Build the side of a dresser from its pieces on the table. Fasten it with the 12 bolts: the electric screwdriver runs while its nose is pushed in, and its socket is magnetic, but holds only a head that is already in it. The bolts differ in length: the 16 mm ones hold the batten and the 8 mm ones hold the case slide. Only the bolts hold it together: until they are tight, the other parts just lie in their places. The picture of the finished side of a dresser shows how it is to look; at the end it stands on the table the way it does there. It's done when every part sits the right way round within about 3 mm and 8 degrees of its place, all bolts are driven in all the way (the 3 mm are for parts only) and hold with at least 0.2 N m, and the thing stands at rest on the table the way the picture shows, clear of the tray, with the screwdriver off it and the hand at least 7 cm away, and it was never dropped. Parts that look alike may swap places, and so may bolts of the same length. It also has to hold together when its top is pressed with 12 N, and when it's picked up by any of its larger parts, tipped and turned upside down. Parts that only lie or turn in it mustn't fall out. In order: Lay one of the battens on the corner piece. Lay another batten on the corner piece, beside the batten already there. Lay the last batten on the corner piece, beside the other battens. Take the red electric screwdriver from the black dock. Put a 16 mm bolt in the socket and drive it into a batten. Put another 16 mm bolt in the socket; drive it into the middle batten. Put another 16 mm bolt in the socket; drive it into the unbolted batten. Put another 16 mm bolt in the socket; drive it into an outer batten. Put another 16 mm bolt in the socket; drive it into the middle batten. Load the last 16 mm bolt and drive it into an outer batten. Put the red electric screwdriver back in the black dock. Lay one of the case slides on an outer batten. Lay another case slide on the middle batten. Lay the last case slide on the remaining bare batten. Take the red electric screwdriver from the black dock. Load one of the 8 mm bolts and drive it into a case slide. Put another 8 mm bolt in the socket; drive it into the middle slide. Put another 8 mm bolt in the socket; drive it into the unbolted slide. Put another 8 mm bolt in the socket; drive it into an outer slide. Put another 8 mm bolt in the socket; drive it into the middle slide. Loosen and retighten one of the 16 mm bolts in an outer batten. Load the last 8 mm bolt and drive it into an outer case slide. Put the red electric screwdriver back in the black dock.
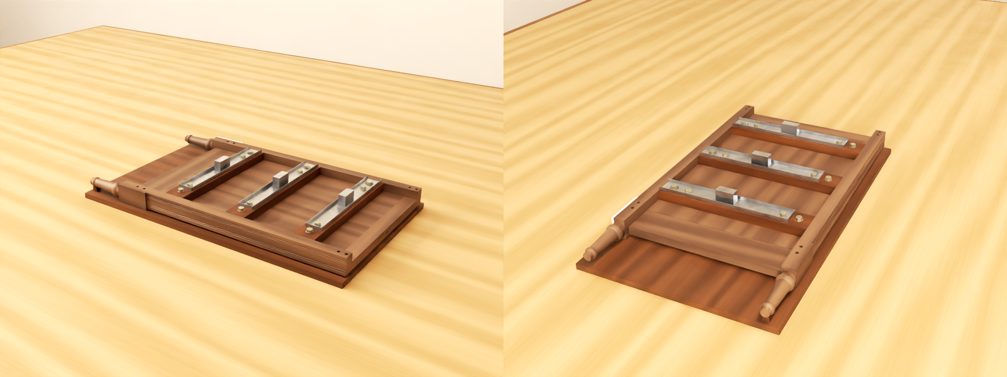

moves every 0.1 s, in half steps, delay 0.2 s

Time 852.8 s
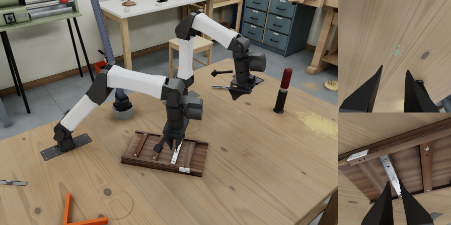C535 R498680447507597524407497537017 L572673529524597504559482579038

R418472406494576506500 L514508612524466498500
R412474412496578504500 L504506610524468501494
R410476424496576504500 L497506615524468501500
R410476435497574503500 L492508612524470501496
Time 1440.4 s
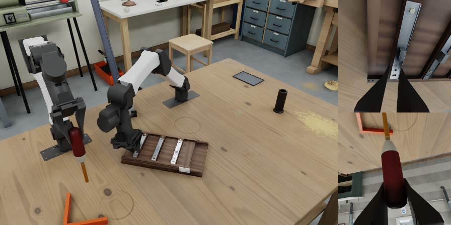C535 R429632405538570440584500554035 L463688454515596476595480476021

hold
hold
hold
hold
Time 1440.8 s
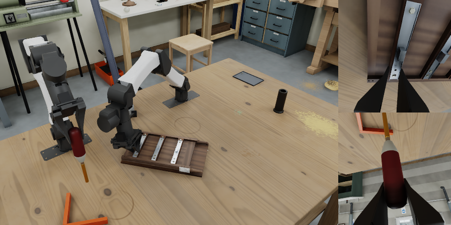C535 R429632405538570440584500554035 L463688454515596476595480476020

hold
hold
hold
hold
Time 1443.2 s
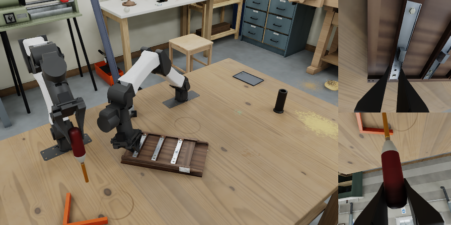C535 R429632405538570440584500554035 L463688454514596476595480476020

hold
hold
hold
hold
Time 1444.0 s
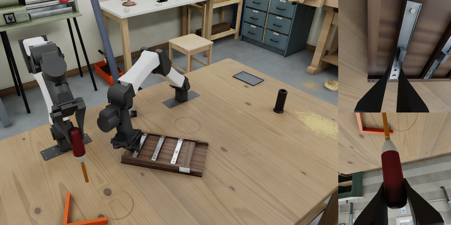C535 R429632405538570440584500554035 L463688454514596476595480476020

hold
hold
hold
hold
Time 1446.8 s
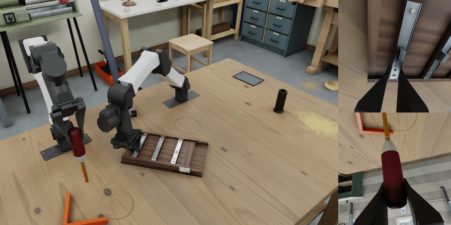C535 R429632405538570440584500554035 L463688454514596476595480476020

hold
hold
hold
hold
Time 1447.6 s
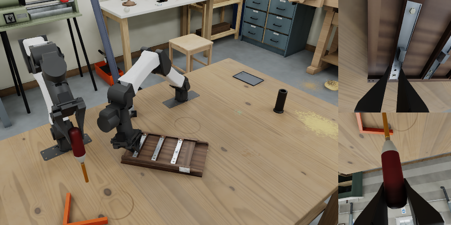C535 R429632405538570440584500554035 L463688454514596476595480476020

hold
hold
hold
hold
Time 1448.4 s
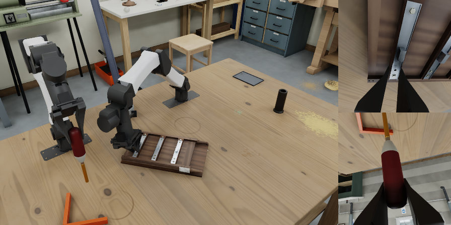C535 R429632405538570440584500554035 L463688454514596476595480476020

L501500499500500500500
hold
hold
hold
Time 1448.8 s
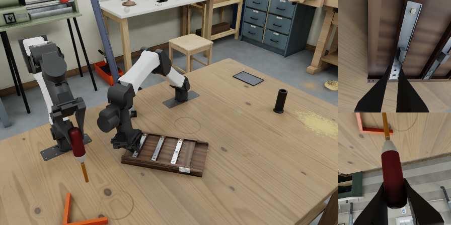C535 R429632405538570440584500554035 L463688454514596476595480476020

hold
hold
hold
hold
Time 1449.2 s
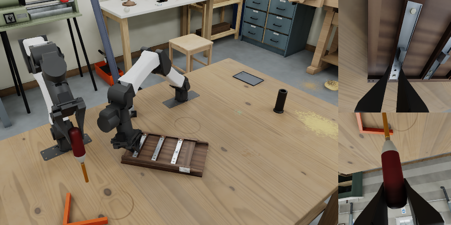C535 R429632405538570440584500554035 L463688454514596476595480476020

hold
hold
hold
hold
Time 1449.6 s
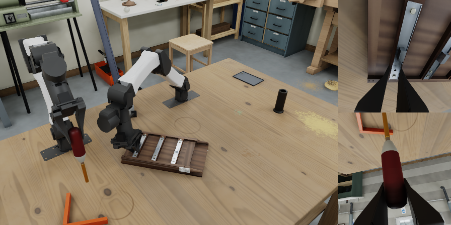C535 R429632405538570440584500554035 L463688454514596476595480476019

hold
hold
hold
hold
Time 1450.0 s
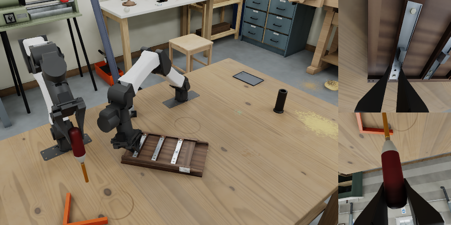C535 R429632405538570440584500554035 L463688454514596476595480476019

hold
hold
hold
hold
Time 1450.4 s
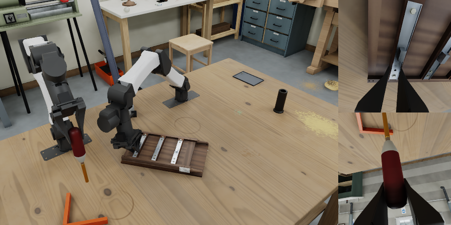C535 R429632405538570440584500554035 L463688454514596476595480476019

hold
hold
hold
hold
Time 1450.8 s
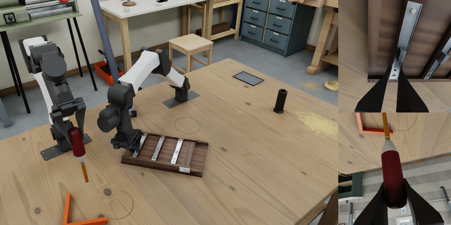C535 R429632405538570440584500554035 L463688454514596476595480476019

hold
hold
hold
hold
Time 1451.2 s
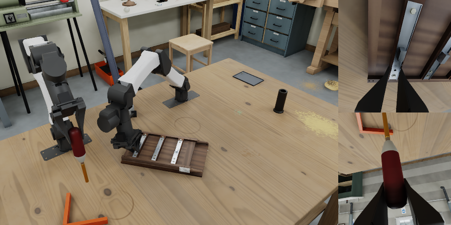C535 R429632405538570440584500554035 L463688454514596476595480476019

hold
hold
hold
hold
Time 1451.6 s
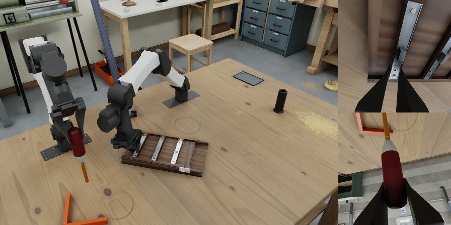C535 R429632405538570440584500554035 L463688454514596476595480476019

hold
hold
hold
hold
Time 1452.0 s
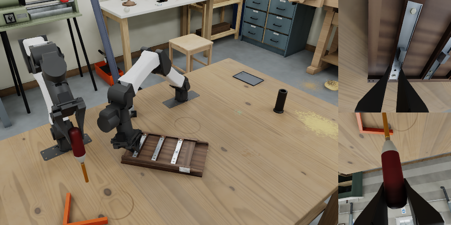C535 R429632405538570440584500554035 L463688454514596476595480476019

hold
hold
hold
hold
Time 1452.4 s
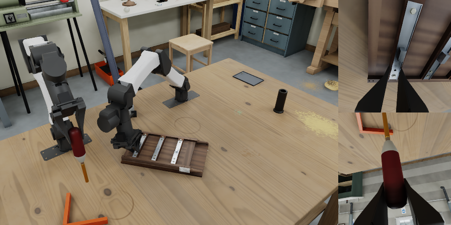C535 R429632405538570440584500554035 L463688454514596476595480476019

hold
hold
hold
hold
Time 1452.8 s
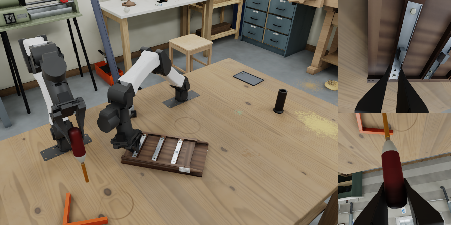C535 R429632405538570440584500554035 L463688454514596476595480476019

hold
hold
hold
hold
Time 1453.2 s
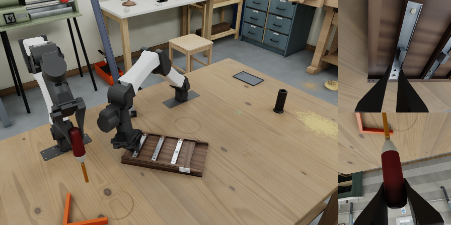C535 R429632405538570440584500554035 L463688454514596476595480476019

hold
hold
hold
hold
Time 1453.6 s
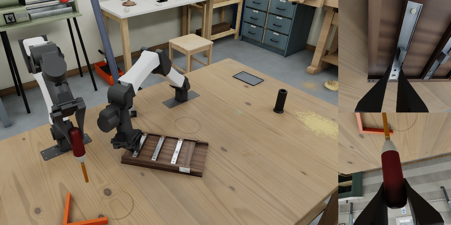C535 R429632405538570440584500554035 L463688454514596476595480476019

hold
hold
hold
hold
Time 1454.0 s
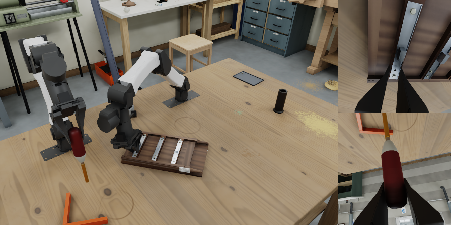C535 R429632405538570440584500554035 L463688454514596476595480476019

hold
hold
hold
hold
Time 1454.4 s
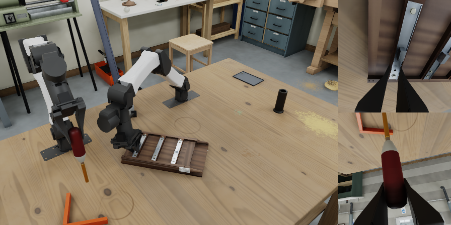C535 R429632405538570440584500554035 L463688454514596476595480476019

hold
hold
hold
hold
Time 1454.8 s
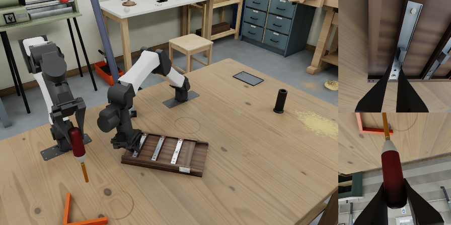C535 R429632405538570440584500554035 L463688454514596476595480476019

hold
hold
hold
hold
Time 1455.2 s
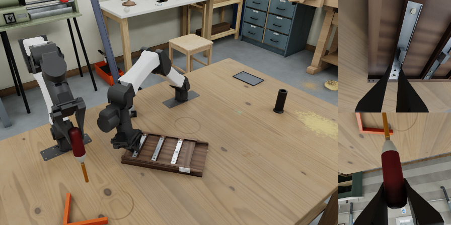C535 R429632405538570440584500554035 L463688454514596476595480476019

hold
hold
hold
hold
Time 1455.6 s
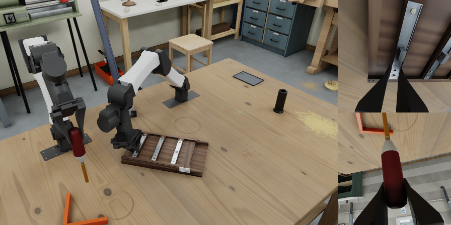C535 R429632405538570440584500554035 L463688454514596476595480476019

hold
hold
hold
hold
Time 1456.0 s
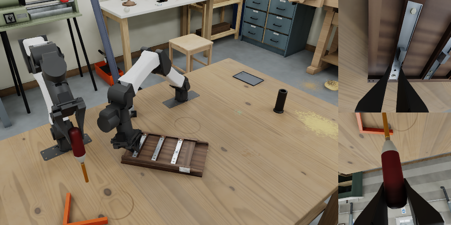C535 R429632405538570440584500554035 L463688454514596476595480476019

hold
hold
hold
hold
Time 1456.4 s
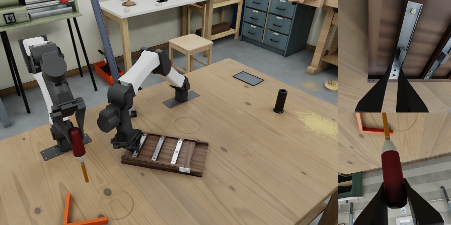C535 R429632405538570440584500554035 L463688454514596476595480476019

hold
hold
hold
hold
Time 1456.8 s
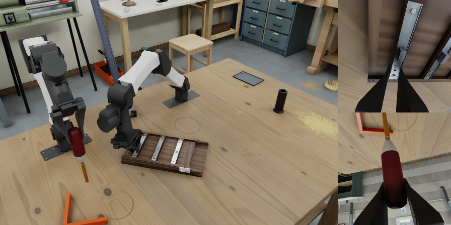C535 R429632405538570440584500554035 L463688454514596476595480476019

hold
hold
hold
hold
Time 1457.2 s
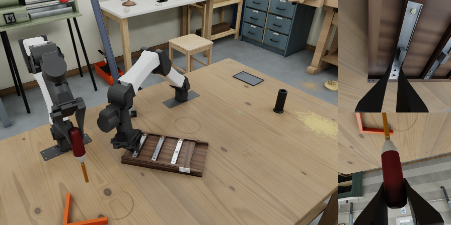C535 R429632405538570440584500554035 L463688454514596476595480476019

hold
hold
hold
hold
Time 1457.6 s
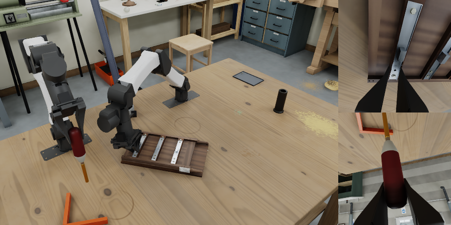C535 R429632405538570440584500554035 L463688454514596476595480476019

hold
hold
hold
hold
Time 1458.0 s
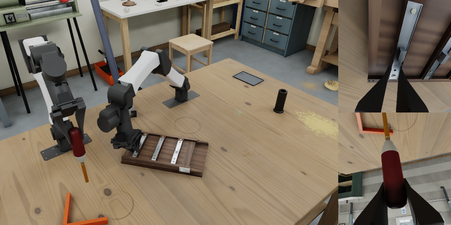C535 R429632405538570440584500554035 L463688454514596476595480476019

hold
hold
hold
hold
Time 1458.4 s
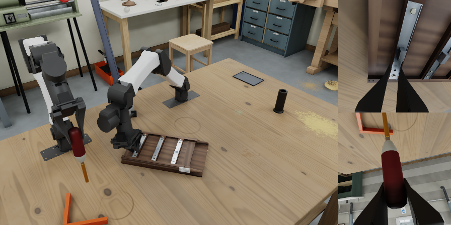C535 R429632405538570440584500554035 L463688454514596476595480476019

hold
hold
hold
hold
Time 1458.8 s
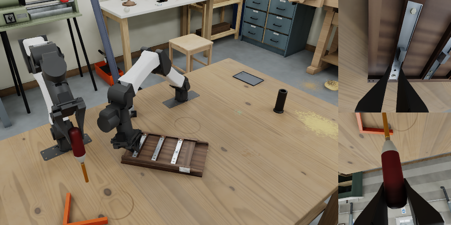C535 R429632405538570440584500554035 L462688454514596476595480476019

hold
hold
hold
hold
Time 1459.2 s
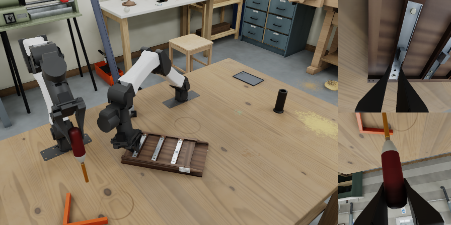C535 R429632405538570440584500554035 L462688454514596476595480476019

hold
hold
hold
hold
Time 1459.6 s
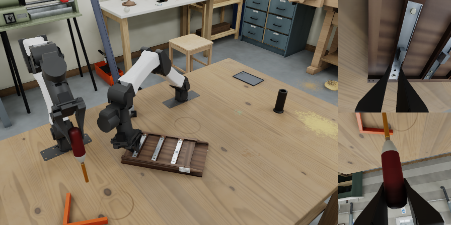C535 R429632405538570440584500554035 L462688454514596476595480476019

hold
hold
hold
hold
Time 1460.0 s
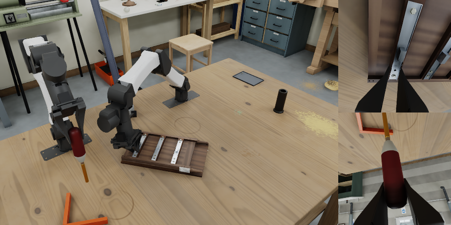C535 R429632405538570440584500554035 L462688454514596476595480476019

hold
hold
hold
hold
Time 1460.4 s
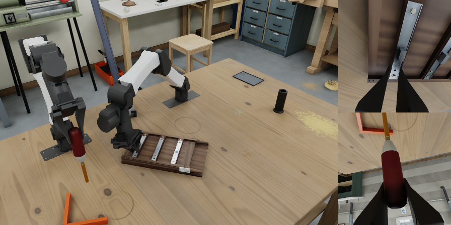C535 R429632405538570440584500554035 L462688454514596476595480476019

hold
hold
hold
hold
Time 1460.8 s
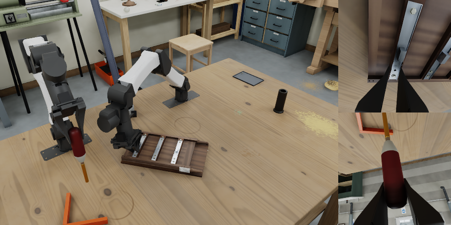C535 R429632405538570440584500554035 L462688454514596476595480476019

hold
hold
hold
hold
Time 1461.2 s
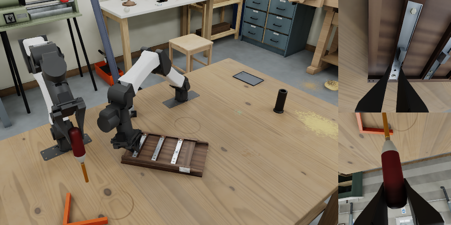C535 R429632405538570440584500554035 L462688454514596476595480476019

hold
hold
hold
hold
